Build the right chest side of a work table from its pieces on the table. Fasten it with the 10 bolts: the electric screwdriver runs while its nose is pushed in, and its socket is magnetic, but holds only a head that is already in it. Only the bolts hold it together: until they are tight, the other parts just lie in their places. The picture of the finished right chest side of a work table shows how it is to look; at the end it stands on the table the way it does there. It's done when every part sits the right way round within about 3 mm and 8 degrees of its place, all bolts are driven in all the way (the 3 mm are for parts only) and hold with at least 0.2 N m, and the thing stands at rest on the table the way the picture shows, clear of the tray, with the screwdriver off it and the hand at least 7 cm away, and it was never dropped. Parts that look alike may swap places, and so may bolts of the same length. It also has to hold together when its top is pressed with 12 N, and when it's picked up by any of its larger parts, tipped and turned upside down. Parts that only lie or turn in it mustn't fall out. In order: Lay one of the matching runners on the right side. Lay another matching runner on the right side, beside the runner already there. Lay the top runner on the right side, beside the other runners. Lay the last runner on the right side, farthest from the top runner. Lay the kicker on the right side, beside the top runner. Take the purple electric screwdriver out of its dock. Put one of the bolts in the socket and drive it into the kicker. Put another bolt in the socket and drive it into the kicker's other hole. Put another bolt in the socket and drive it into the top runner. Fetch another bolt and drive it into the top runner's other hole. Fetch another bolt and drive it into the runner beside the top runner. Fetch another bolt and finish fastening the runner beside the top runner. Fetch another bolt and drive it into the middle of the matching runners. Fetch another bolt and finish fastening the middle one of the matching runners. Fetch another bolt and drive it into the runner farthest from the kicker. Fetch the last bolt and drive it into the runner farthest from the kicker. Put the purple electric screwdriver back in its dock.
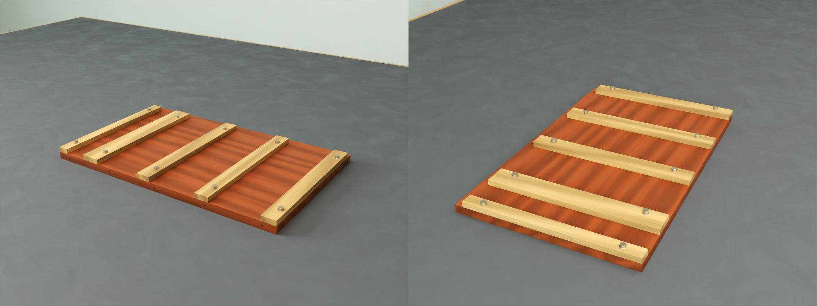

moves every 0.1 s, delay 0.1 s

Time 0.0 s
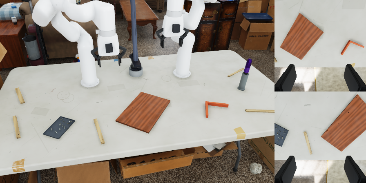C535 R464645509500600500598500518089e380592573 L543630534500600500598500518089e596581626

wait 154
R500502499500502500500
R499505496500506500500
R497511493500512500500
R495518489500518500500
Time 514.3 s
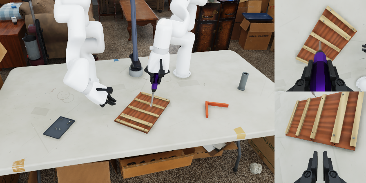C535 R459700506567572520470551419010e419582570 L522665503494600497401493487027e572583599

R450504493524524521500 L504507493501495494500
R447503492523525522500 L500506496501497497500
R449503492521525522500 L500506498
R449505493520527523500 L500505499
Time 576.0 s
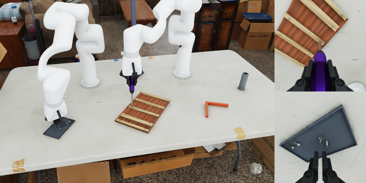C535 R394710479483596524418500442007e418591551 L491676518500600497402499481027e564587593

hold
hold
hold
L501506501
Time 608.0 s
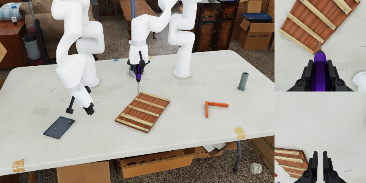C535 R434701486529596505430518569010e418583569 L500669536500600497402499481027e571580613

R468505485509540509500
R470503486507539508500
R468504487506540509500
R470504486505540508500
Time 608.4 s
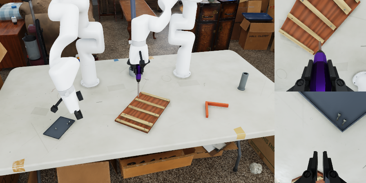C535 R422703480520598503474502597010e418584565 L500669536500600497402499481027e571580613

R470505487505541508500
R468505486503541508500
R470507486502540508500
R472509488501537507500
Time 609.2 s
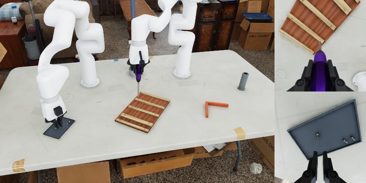C535 R398709470502600500572498569010e419589554 L500669536500600497402499481027e571580613

R499507499499504501500
R500505501
hold
R500500500500500500500
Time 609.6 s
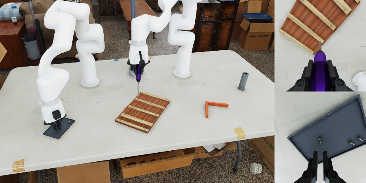C535 R397712469500600499578500563010e419590552 L500669536500600497402499481027e571580613

hold
hold
hold
hold
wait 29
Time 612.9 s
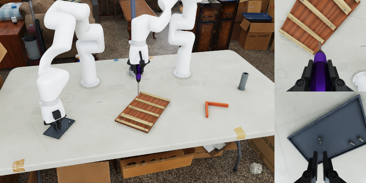C535 R397712469500600500578500563010e419590552 L500669536500600497402499481027e571580613

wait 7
L500501500
L500503499
L500505500
L501504500
L501503500
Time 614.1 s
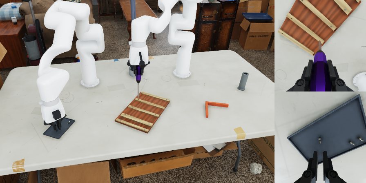C535 R397712469500600500578500563010e419590552 L500671536500600497402499481027e571580613

L500503499
L500503499
L500502500
L500501500
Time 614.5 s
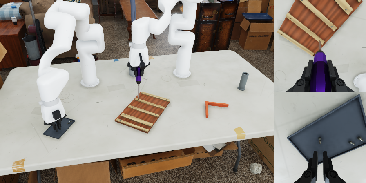C535 R397712469500600500578500563010e419590552 L500672536500600497402499481027e571581612

hold
L500501500
L500501500
L501502500
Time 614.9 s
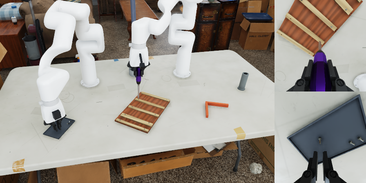C535 R397712469500600500578500563010e419590552 L500673536500600497402499481027e571581612

hold
L501501500
L500499500
hold
hold
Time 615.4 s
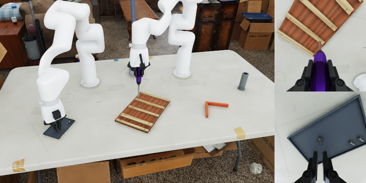C535 R397712469500600500578500563010e419590552 L501673536500600497402499481027e571581612

hold
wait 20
L501500500
hold
L501500500
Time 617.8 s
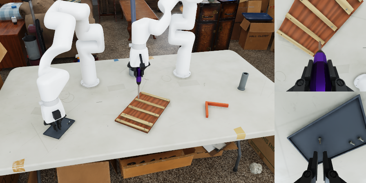C535 R397712469500600500578500563010e419590552 L501673536500600497402499481027e571581612

L501500500
L501501500
hold
L501501499
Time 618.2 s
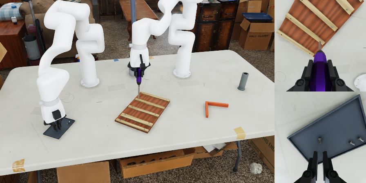C535 R397712469500600500578500563010e419590552 L501674536499600497402499481027e571581612

hold
L500501500
hold
L499500500
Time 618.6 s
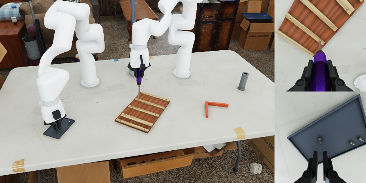C535 R397712469500600500578500563010e419590552 L501674536499600497402499481027e571581612

hold
hold
hold
L500499500
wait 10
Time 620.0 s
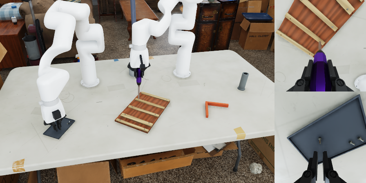C535 R397712469500600500578500563010e419590552 L501674536500600497402499481027e571581611

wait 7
L500500500
L500502500
L500504500
L500505500
L500506500
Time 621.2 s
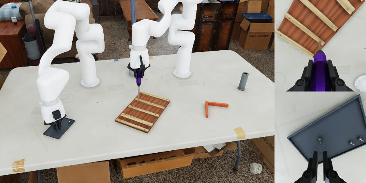C535 R397712469500600500578500563010e419590552 L501675536500600497402499481027e571581611

hold
hold
L501505501
hold
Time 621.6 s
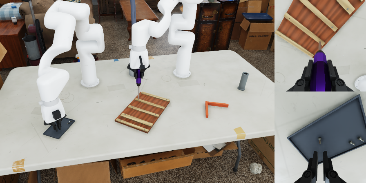C535 R397712469500600500578500563010e419590552 L500676535500600497402499481027e571581610

hold
hold
hold
hold
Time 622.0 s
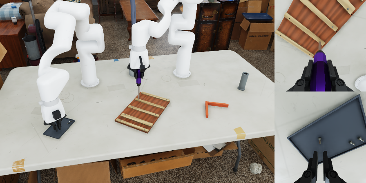C535 R397712469500600500578500563010e419590552 L501676536500600497402499481027e571581610

hold
L501505500
hold
hold
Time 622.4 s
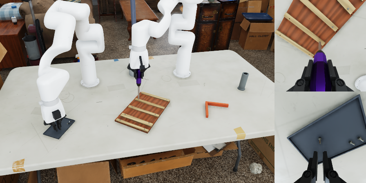C535 R397712469500600500578500563010e419590552 L501676536500600497402499481027e571581610

hold
L501505500
hold
hold
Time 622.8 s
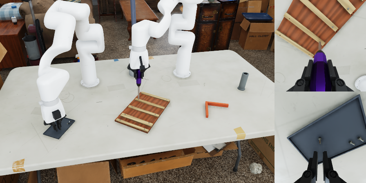C535 R397712469500600500578500563010e419590552 L501676535500600497402499481027e571581610

hold
L501505501
hold
hold
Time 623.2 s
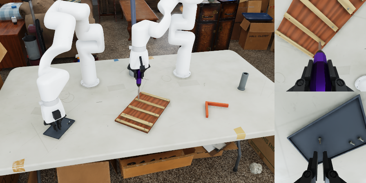C535 R397712469500600500578500563010e419590552 L501676536500600497402499481027e571581610

hold
L501505500
hold
hold
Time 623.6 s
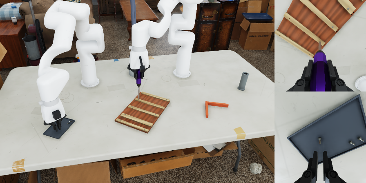C535 R397712469500600500578500563010e419590552 L501676535500600497402499481027e571581610

hold
hold
L501505500
hold
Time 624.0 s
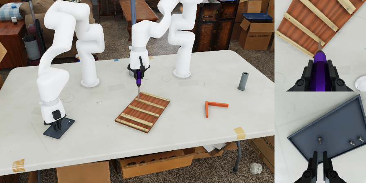C535 R397712469500600500578500563010e419590552 L501676535500600497402499481027e571581610

hold
L501505501
hold
hold
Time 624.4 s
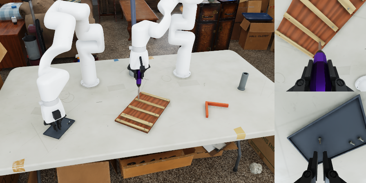C535 R397712469500600500578500563010e419590552 L501677535500600497402499481027e571581610

L501505500
hold
hold
hold
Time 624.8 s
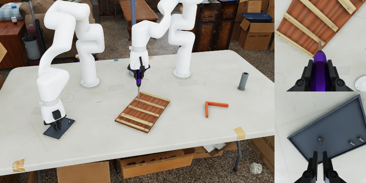C535 R397712469500600500578500563010e419590552 L501677535500600497402499481027e571581610

hold
L501505500
hold
hold
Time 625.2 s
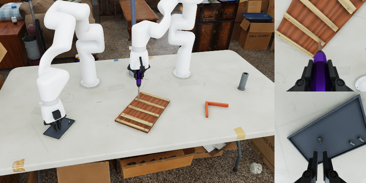C535 R397712469500600500578500563010e419590552 L501677535500600497402499481027e571581610

L501505501
hold
hold
L501505500
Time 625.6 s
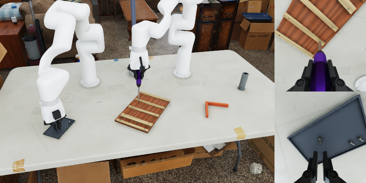C535 R397712469500600500578500563010e419590552 L501677536500600497402499481027e571581610

hold
hold
hold
hold
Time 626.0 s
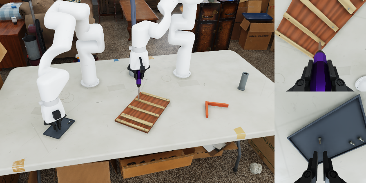C535 R397712469500600500578500563010e419590552 L501677535500600497402499481027e571581610

hold
hold
hold
hold
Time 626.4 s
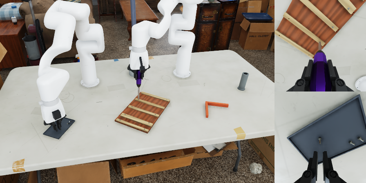C535 R397712469500600500578500563010e419590552 L501677535500600497402499481027e571581610

hold
hold
hold
hold
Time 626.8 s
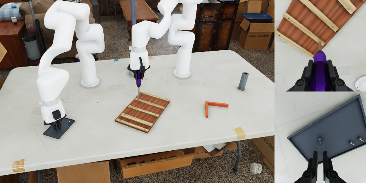C535 R397712469500600500578500563010e419590552 L501677535500600497402499481027e571581610

hold
hold
hold
R499501501
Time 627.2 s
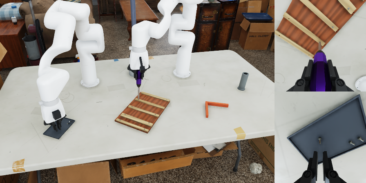C535 R397712469500600500578500563010e419590552 L501677535500600497402499481027e571581610

R497503503500499500500
R496504505
R496505506501499500500
R496505505
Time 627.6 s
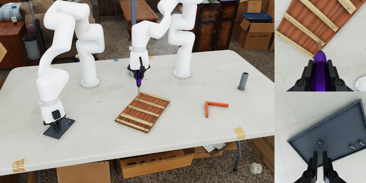C535 R395714471500600500577500564010e419590552 L501677535500600497402499481027e571581610

R496505505500499500500
R497505503
R499504500
R500504499
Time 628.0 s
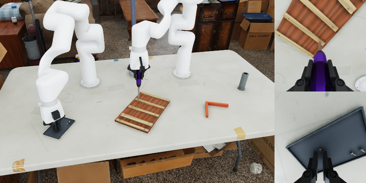C535 R394716472500600500576500565010e418591551 L501677535500600497402499481027e571581610

R500504500
R500504500
R501503500
R501503500
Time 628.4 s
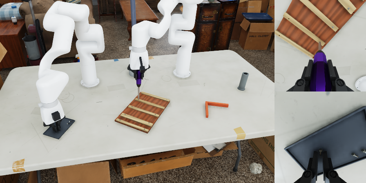C535 R394717472500600500576500565010e418591551 L501677535500600497402499481027e571581610

R501503500500500500495
R501504500500500500495
R501504500500500500495
hold
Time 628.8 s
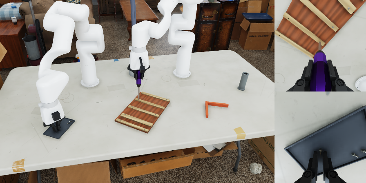C535 R394717472500600500576500565007e418591551 L501677535500600497402499481027e571581610

hold
hold
hold
hold
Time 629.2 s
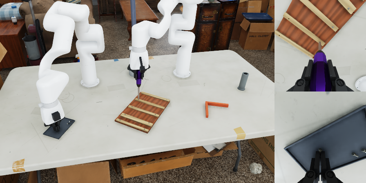C535 R394717472500600500576500564002e418591550 L501677535500600497402499481027e571581610

hold
hold
hold
hold
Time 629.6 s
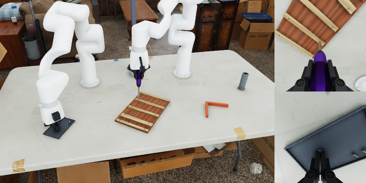C535 R394717472500600500576500564002e418591550 L501677535500600497402499481027e571581610

hold
hold
hold
hold
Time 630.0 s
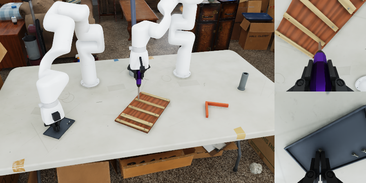C535 R394717472500600500576500564002e418591550 L501677535500600497402499481027e571581610

hold
hold
hold
hold
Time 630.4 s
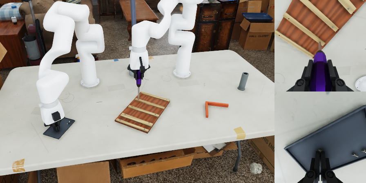C535 R394717472500600500576500564002e418591550 L501677535500600497402499481027e571581610

R500503501
hold
hold
hold
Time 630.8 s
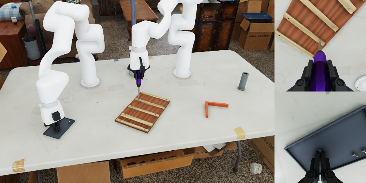C535 R394717472500600500576500565002e418591550 L501677535500600497402499481027e571581610

hold
hold
hold
hold
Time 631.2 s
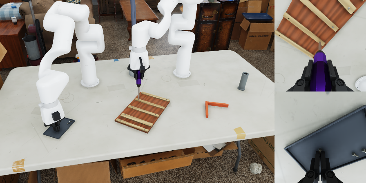C535 R394717472500600500576500565002e418591550 L501677535500600497402499481027e571581610

hold
hold
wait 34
R500501501500499500500 L501504501
R500494501500498500500 L500500501
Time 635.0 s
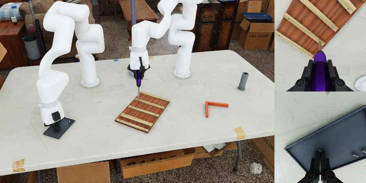C535 R394717472500600500576500565002e418591550 L501677535500600497402499481027e571581610

R504486502501493498500 L501497502499500501500
R511478503500483496500 L506499502499500504500
R519479508500473493500 L511500503498500507500
R526484511499465491500 L515500503498500510500
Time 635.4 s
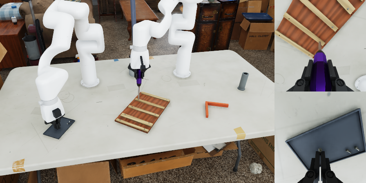C535 R396712473503600500567498574002e418589554 L502676536497600496402496482027e572580613

R530488514498461490500 L518501504497500511500
R531491513497461489500 L520502503498500512500
R531493513496460489500 L523503503498500513500
R532496512494460488500 L523504503497499513500
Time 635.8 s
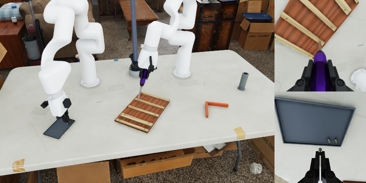C535 R409706478516599503517495598002e416585562 L509677537478597493404477482027e575580625

R535497512492460487500 L519501503497499511500
R532499513490461487500 L510492501499498506500
R532499513489462488500 L502480497501496501500
R531499514488462488500 L499471490502493501500
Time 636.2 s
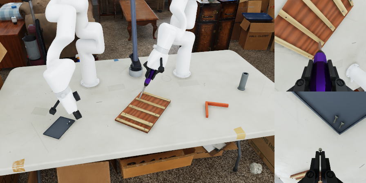C535 R423705484531595505458509590002e416584565 L516677538463593490409462481027e579580632

R532499514487462487500 L500470482504490501500
R531499514485463486500 L500472472505489501500
R532498513483464486500 L500476465505488501500
R533498514482464486500 L500482463505488501500
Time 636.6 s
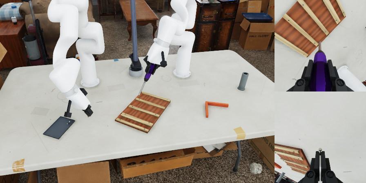C535 R439704490546588508419538544002e417583567 L516664529464593490414463465027e578580628

R533498514481465486500 L499486466504490501500
R531497513480467486500 L499492473503492501500
R532496513478467485500 L499496480502494501500
R532496514477467485500 L498501489501497501500
